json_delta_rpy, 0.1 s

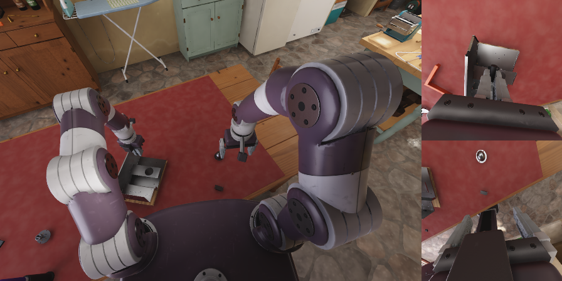R 320 -143 1105, 1 0 -100, 0 -100 0, 94. L 477 283 923, -1 0 -100, -27 -96 0, 11. Base. Camera 11 -9 1692, 53 -7 -84, -13 -99 0

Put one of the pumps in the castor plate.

{"left": {"position": {"x": 0.4, "y": -0.5, "z": -18.1}, "grip": 0.00}}
